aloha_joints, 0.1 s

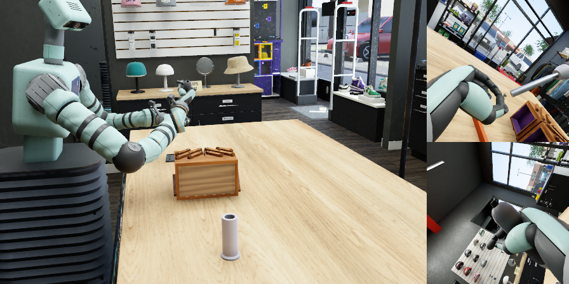R joints 52 36 -49 103 43 26 109, 492 35 351, -29 75 59, 96 27 11, 0, tips 11 47 97, 17 25 96, 5 35 64. L joints 19 44 -25 117 52 -17 88, 497 101 175, 17 -98 -7, -99 -17 0, 0, tips 15 -34 90, 16 -44 91, 5 -37 59. Torso joints 210. Base. Camera 354 -1507 543, 16 95 -27, 99 -17 -3
[0.326, 0.764, -0.429, 2.047, 0.913, -0.290, 1.531, 0.00, 0.015, -0.034, 0.090, 0.016, -0.044, 0.091, 0.005, -0.037, 0.059, 0.914, 0.623, -0.848, 1.789, 0.751, 0.452, 1.909, 0.00, 0.011, 0.047, 0.097, 0.017, 0.025, 0.096, 0.005, 0.035, 0.064, 0.210, 0.000, 0.000, 0.000]

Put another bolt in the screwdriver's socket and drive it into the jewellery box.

[0.325, 0.764, -0.428, 2.048, 0.913, -0.290, 1.531, 0.00, 0.015, -0.035, 0.089, 0.016, -0.043, 0.091, 0.005, -0.037, 0.059, 0.851, 0.564, -0.766, 1.821, 0.820, 0.323, 1.851, 0.00, 0.019, 0.059, 0.091, 0.019, 0.018, 0.091, 0.005, 0.035, 0.061, 0.210, 0.000, 0.000, 0.000]
